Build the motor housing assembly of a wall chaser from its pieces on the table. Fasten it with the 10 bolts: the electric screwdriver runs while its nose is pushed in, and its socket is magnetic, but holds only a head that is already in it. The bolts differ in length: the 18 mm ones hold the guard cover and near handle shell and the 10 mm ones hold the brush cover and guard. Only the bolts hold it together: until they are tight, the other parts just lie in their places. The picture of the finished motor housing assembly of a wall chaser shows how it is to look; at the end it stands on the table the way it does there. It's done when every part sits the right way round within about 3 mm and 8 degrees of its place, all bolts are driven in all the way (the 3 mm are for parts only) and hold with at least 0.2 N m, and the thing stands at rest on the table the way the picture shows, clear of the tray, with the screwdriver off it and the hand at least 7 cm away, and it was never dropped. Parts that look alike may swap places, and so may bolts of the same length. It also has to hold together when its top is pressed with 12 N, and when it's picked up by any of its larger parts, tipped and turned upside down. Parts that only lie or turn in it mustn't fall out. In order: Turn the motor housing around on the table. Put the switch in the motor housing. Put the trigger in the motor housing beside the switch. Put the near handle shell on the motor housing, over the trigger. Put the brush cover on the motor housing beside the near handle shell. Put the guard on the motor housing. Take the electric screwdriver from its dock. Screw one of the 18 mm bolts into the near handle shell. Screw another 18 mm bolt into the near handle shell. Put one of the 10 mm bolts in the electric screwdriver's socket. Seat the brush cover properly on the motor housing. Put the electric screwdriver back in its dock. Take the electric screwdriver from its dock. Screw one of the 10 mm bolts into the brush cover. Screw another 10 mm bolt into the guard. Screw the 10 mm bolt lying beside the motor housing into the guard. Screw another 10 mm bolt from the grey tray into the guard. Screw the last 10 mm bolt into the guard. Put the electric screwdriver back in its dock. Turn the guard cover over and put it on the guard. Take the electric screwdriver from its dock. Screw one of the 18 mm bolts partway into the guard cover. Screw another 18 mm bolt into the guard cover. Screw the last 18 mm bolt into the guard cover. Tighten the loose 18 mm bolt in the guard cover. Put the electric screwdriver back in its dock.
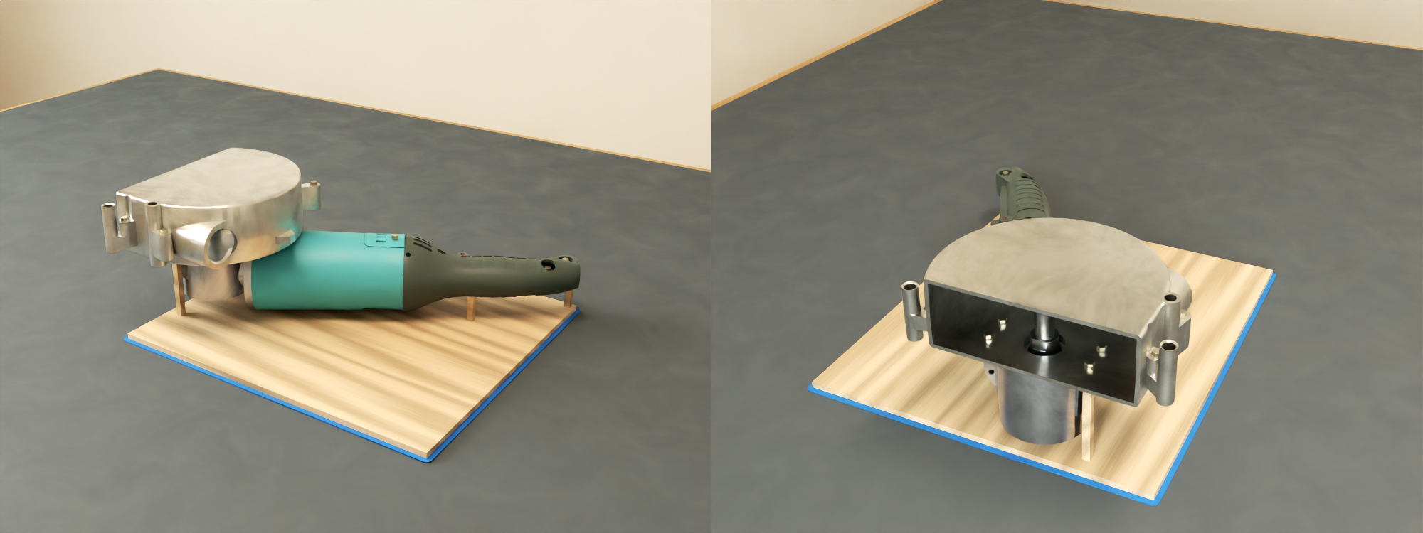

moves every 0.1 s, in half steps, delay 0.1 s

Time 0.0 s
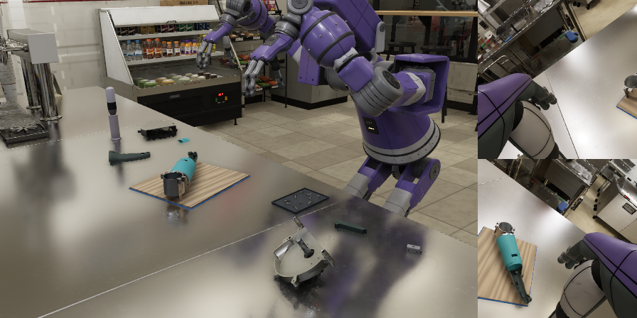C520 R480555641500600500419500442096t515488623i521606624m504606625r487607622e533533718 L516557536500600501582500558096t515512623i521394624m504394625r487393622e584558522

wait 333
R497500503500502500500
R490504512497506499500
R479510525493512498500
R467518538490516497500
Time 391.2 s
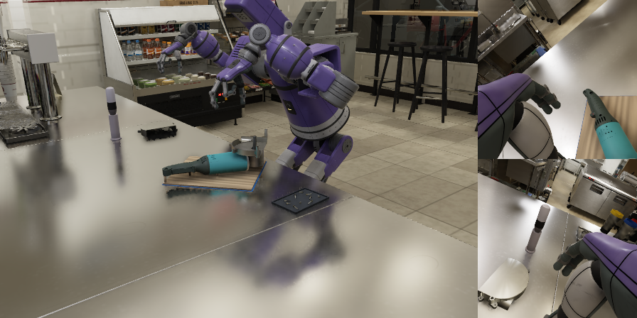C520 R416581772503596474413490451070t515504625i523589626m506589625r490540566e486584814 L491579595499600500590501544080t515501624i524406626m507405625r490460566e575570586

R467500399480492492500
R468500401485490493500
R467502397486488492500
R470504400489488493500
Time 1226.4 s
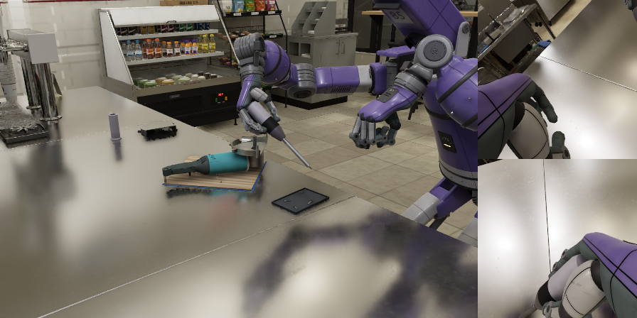C520 R516579538562566457422558478029t515524624i524567625m505568625r490543555e552566618 L566579480501600500598499517007t518468606i518437608m506456574r490460566e635578452

B500500439
B500500447
B500500457
B500500468
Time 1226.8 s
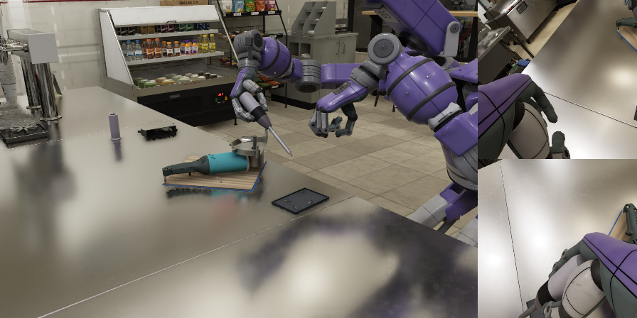C520 R511579565553566447419558492029t515524624i524567625m505568625r490543555e560566636 L550579499501600500600499500007t518468606i518437608m506456574r490460566e615578459

B500500480
B500500491
hold
hold
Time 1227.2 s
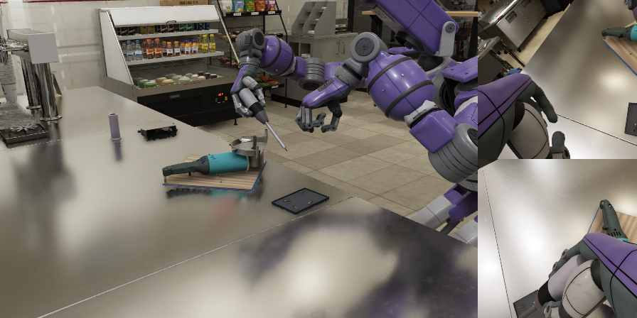C520 R511579573550566444419558496029t515524624i524567625m505568625r490543555e563566640 L546579505501600500600499494007t518468606i518437608m506456574r490460566e610578461

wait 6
Ri497482494
hold
hold
hold
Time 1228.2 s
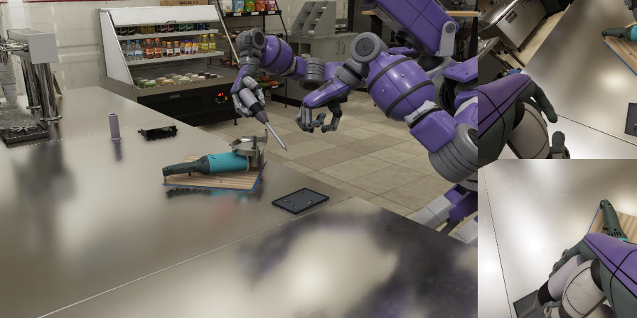C520 R511579573550566444419558496029t515524624i524567625m505568625r490543555e563566640 L546579505500600500600500495007t518468606i518437608m506456574r490460566e610578461

hold
hold
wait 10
Rt503528492
hold
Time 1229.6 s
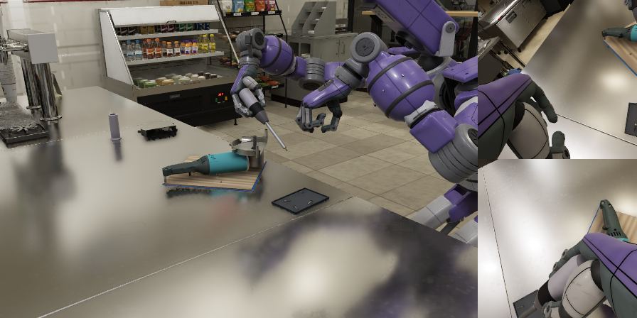C520 R511579573550566444419558496029t515524624i524567625m505568625r490543555e563566640 L546579505500600500600500495007t518468606i518437608m506456574r490460566e610578461

hold
hold
hold
hold
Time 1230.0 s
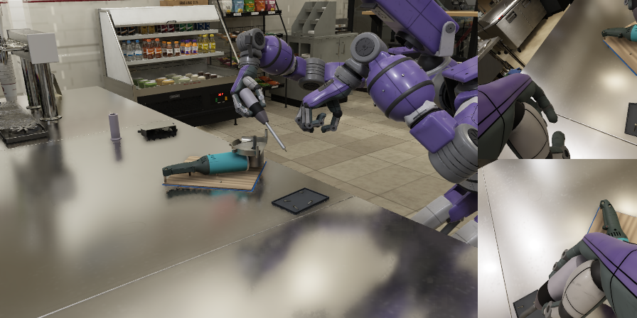C520 R511579573550566444419558496029t515523625i524567625m505568625r490543555e563566640 L546579505500600500600500495007t518468606i518437608m506456574r490460566e610578461

Rt504529491
hold
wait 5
Rt503529491
hold
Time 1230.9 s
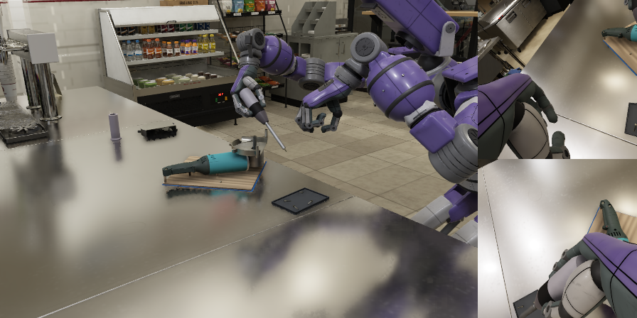C520 R511579573550566444419558496029t515523625i524567625m505568625r490543555e563566640 L546579505500600500600500495007t518468606i518437608m506456574r490460566e610578461

hold
hold
hold
Lt500502500i500499500
R500490500 L501510508502506499500i500498500
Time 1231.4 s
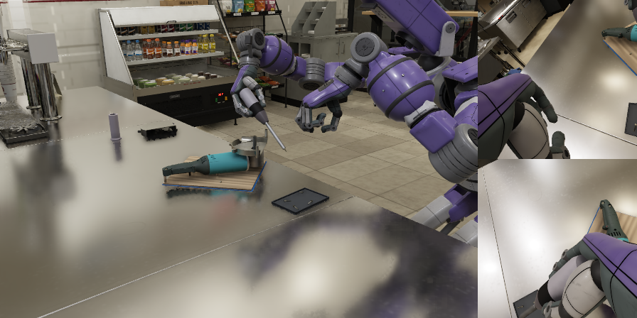C520 R511579573550566444419558496029t515523625i524567625m505568625r490543555e563566640 L546579505500600500600500495007t518468606i518437608m506456574r490460566e610578461

R501476502 L499526522504514499500t500502500
R500462506502494506500 L497540539505524496500
R500450513503486514500 L494552553506534493500
R501460525506474523500 L492558560508538493500
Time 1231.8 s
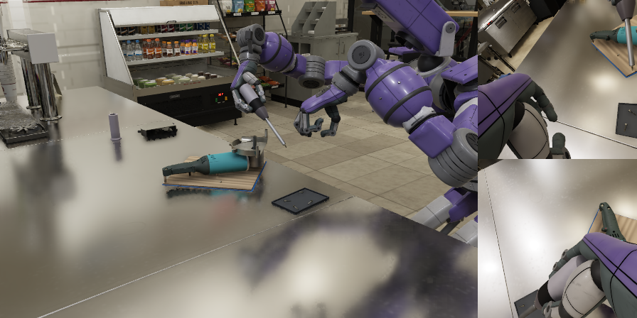C520 R511575574550567445418557495029t515523625i524567625m505568625r490543555e562563639 L546585510502600503599498484010t518470606i518435608m506456574r490460566e610581461

R501478538510464533500 L490560565511540494500
R503492544512458538500m501486495 L490562565511540494500
R504496545511456541500 L492566567511540494500
R506496545510456539500 L495568568511542494500
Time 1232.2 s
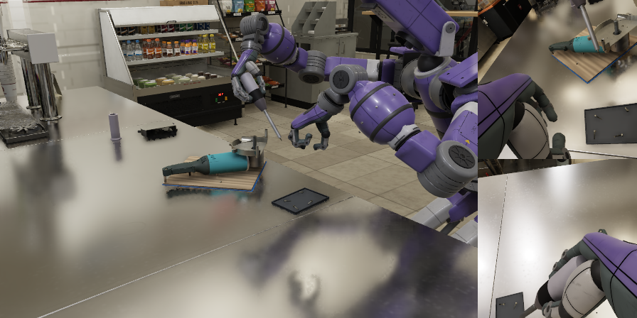C520 R511570582544581462411538477029t515523625i524567625m506568625r490543555e564561643 L544598524509599508589495455010t518470606i518435608m506456574r490460566e607589466

R504494545512456538500 L496570565508542493500
R504494545512456538500 L497568561508540493500
R506494545511456541500 L497566563511542494500
R505496543510456539500e521508546 L498560565511540494500
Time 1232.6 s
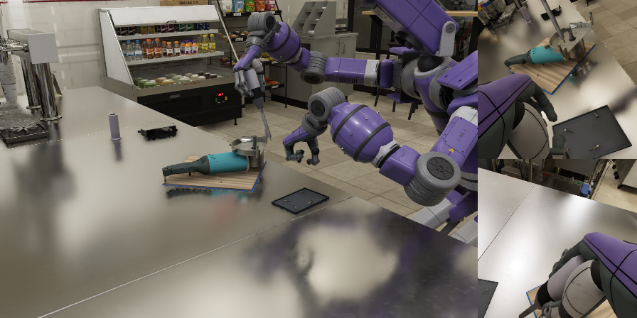C520 R511570592527595482415514449029t515523625i524567625m507568625r490543555e567563652 L543613539517598510571495429010t518470606i518435608m506456574r490460566e602598474

R508498544512456538500 L499560568509540495500
R507520536509466531500 L498560569509540495500
R508550521504478518500 L498560565509538495500
R505554509503490508500 L498556548507530495500
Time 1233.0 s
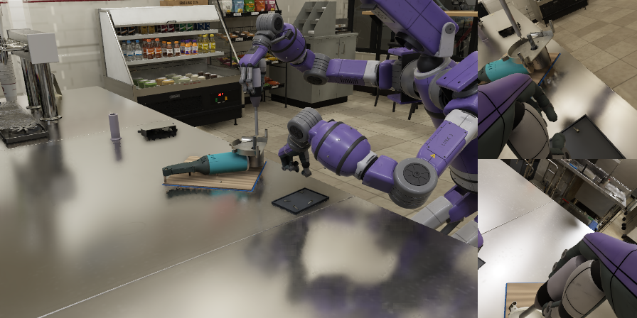C520 R512573602501600495434497425029t515523625i524567625m507567625r490543555e573569664 L543628555526596511543499410010t518470606i518435608m506456574r490460566e595606489

R503536501 L497546527503520497500
R502516499 L498526511502510499500
R502508499
R500502500
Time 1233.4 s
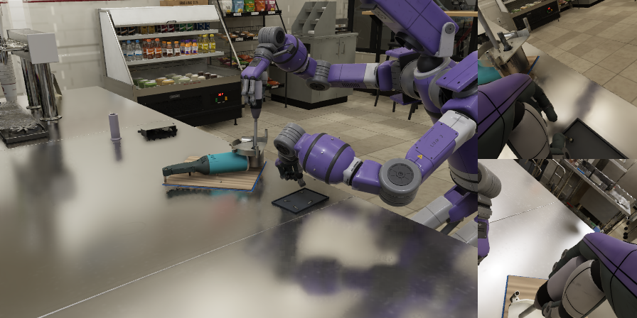C520 R512581603499600496436496423029t515523625i524567625m507567625r490543555e574572666 L542636560530595510530500405010t518470606i518435608m506456574r490460566e593607494

R498500501
R500500500
Rt504530490
R501498502
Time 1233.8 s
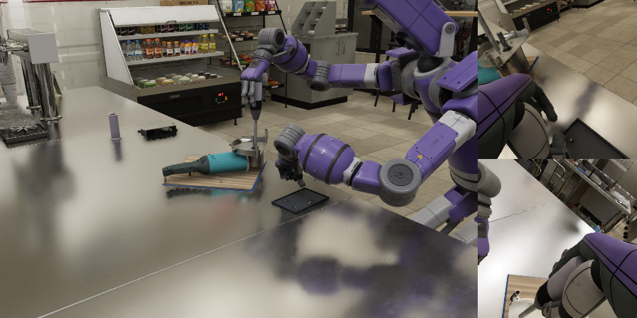C520 R512581603499600496436496423029t515523625i524567625m507567625r490543555e574572666 L542636560529595510530500405010t518470606i518435608m506456574r490460566e593607494

hold
Rm499487495
Rt502530490
hold
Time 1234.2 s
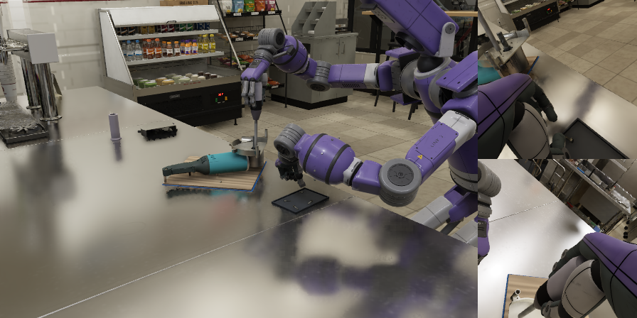C520 R512582603499600496436496423029t516523625i524567625m507567625r490543555e574572666 L542636560529595510530500405010t518470606i518435608m506456574r490460566e593607494

hold
hold
hold
hold
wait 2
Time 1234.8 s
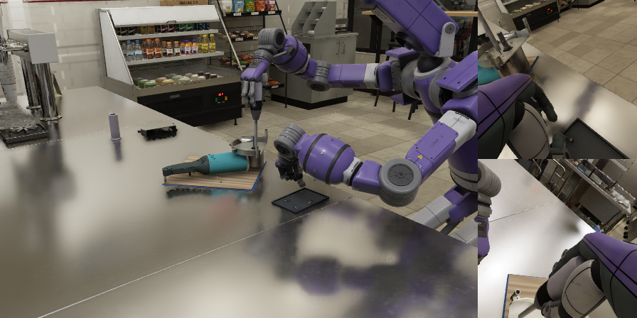C520 R512582603499600496436496423029t516523625i524567625m506567625r490543555e574572666 L542636560529595510530500405010t518470606i518435608m506456574r490460566e593607494

hold
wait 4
Rt501530490
hold
hold
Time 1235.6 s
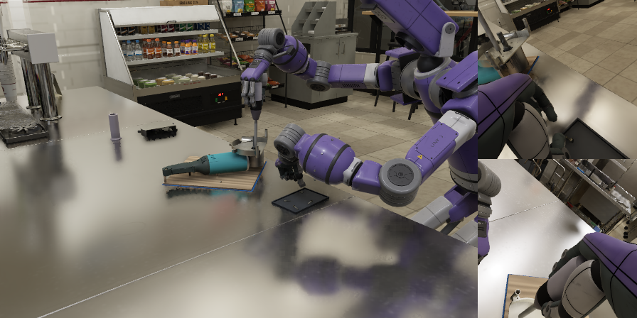C520 R512582603499600496436496423029t515523625i524567625m506567625r490543555e574572666 L542636560529595510530500405010t518470606i518435608m506456574r490460566e593607494

hold
Rt503529490
hold
Ri498483494
hold
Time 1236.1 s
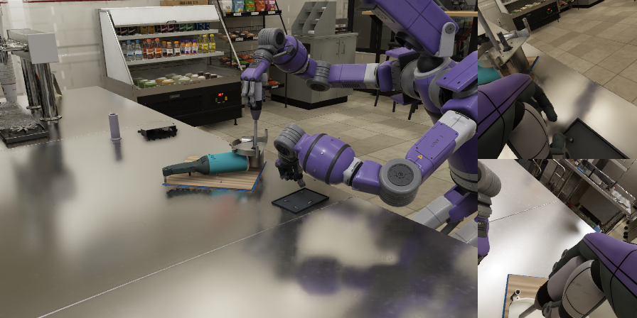C520 R512582603499600496436496423029t515523625i524567625m506567625r490543555e574572666 L542636560529595510530500405010t518470606i518435608m506456574r490460566e593607494

hold
hold
hold
hold
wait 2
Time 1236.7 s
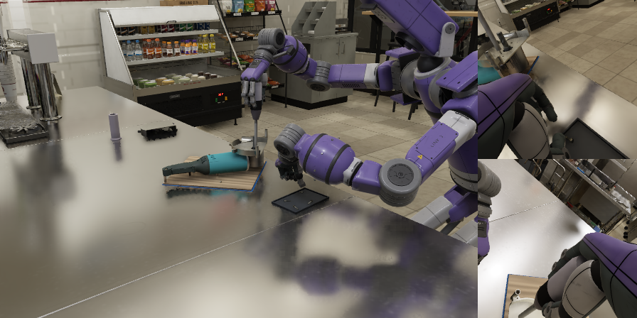C520 R512582603499600496436496423029t515523624i525566625m506567625r490543555e574572666 L542636560529595510530500405010t518470606i518435608m506456574r490460566e593607494

hold
hold
hold
Rt504530490
hold
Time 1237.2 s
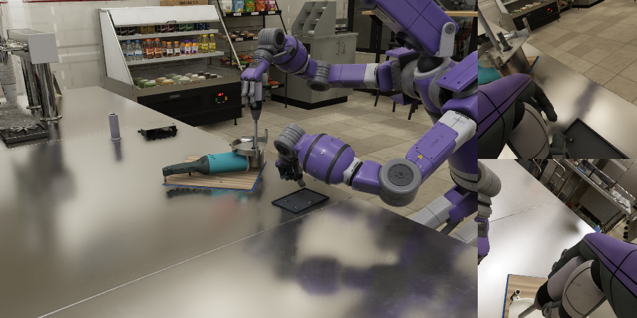C520 R512582603499600496436496423029t515523624i525566625m506567625r490543555e574572666 L542636560529595510530500405010t518470606i518435608m506456574r490460566e593607494

hold
hold
hold
hold
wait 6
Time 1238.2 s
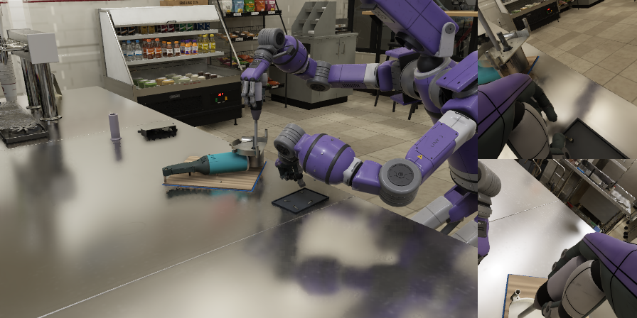C520 R512582603499600496436496423029t516523624i525566625m506567625r490543555e574572666 L542636560529595510530500405010t518470606i518435608m506456574r490460566e593607494

hold
hold
hold
hold
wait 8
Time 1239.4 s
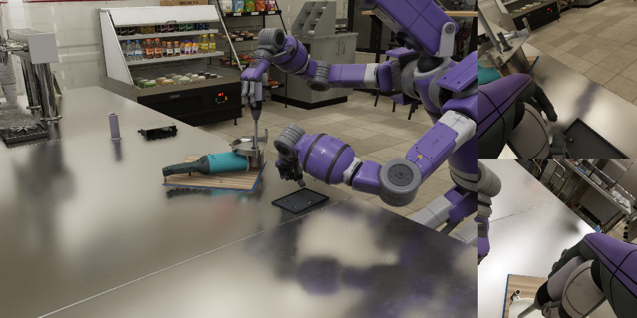C520 R512582603499600496436496423029t516523624i525566625m506567625r490543555e574572666 L542636560529595510530500405010t518470606i518435608m506456574r490460566e593607494

hold
hold
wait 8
Ri496483494
hold
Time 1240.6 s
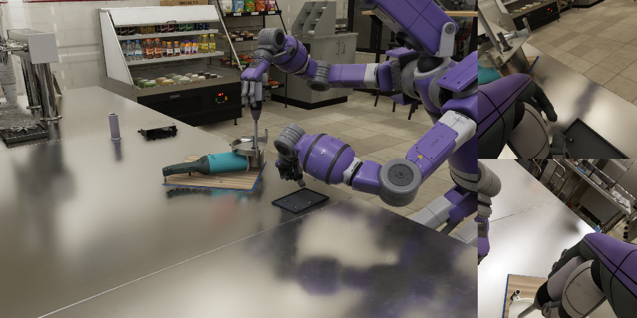C520 R512582603499600496436496423029t516523624i524566625m506567625r490543555e574572666 L542636560529595510530500405010t518470606i518435608m506456574r490460566e593607494

Rt504530490
Ri498483494
hold
Rt502530490
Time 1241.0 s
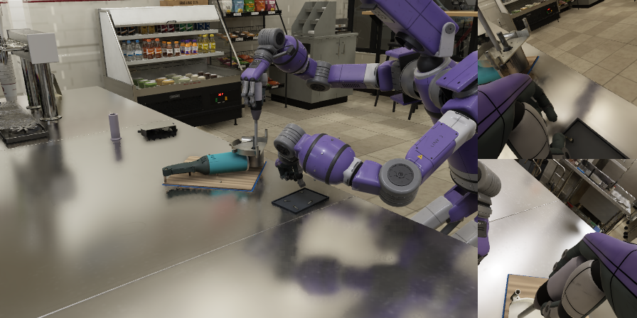C520 R512582603499600496436496423029t517523625i524567625m506567625r490543555e574572666 L542636560529595510530500405010t518470606i518435608m506456574r490460566e593607494

hold
hold
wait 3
Rt501530490
hold
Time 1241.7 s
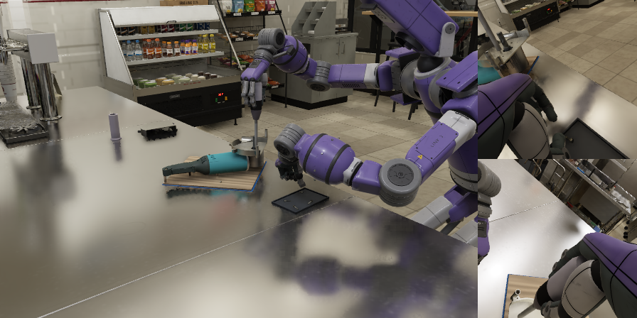C520 R512582603499600496436496423029t517523625i524566625m506567625r490543555e574572666 L542636560529595510530500405010t518470606i518435608m506456574r490460566e593607494

hold
hold
hold
hold
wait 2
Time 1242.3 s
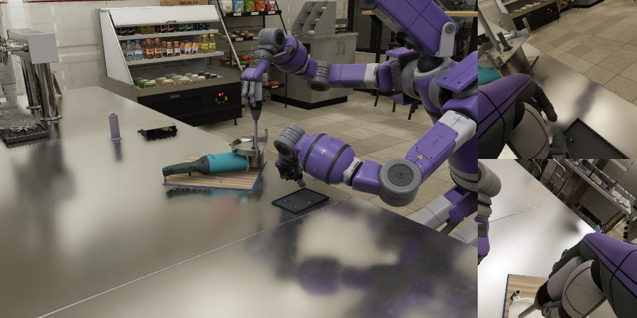C520 R512582603499600496436496423029t516523625i524566625m506567625r490543555e574572666 L542636560529595510530500405010t518470606i518435608m506456574r490460566e593607494

R501498502
R499500504
R498502505
R497502503
R499502503
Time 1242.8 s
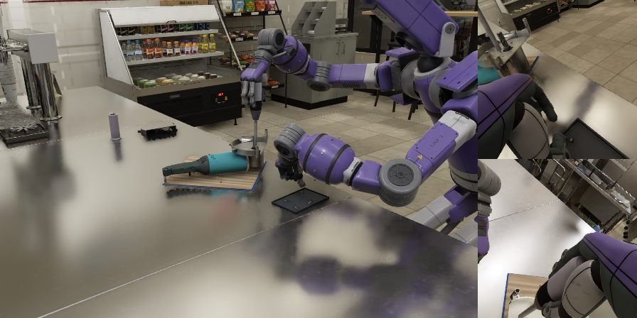C520 R512582604499600496436496423029t515523625i524566625m506567625r490543555e574573666 L542636560529595510530500405010t518470606i518435608m506456574r490460566e593607494

hold
R500498500i497484495
hold
hold
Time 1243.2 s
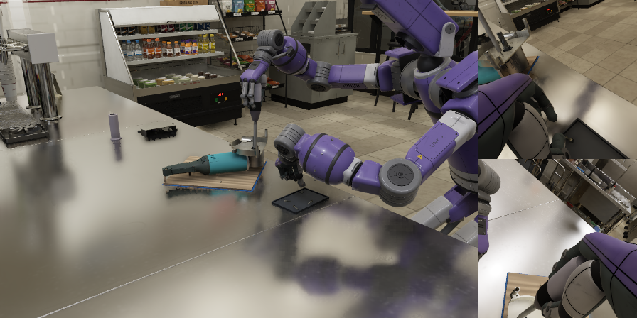C520 R511583604499600495436496423029t516523625i523567625m506567625r490543555e574573666 L542636560529595510530500405010t518470606i518435608m506456574r490460566e593607494

hold
hold
hold
hold
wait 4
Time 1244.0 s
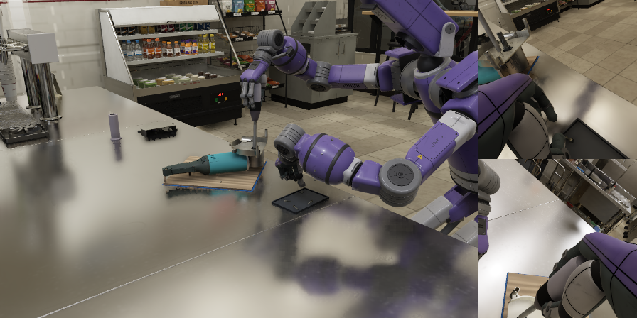C520 R511583604499600496436496423029t516523625i523567625m506567625r490543555e574573666 L542636560529595510530500405010t518470606i518435608m506456574r490460566e593607494

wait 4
R502498499
R503498497t501530490
hold
R501498497i498484495
R502500499m500487494
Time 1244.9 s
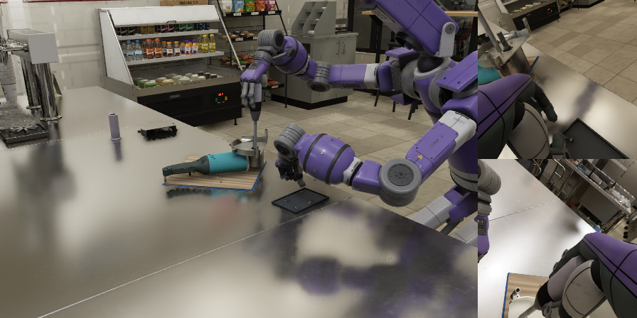C520 R512583603499600496436496423029t514523624i523567625m506567625r490543555e574573666 L542636560529595510530500405010t518470606i518435608m506456574r490460566e593607494

hold
R501500502
R500500500t503530491
hold
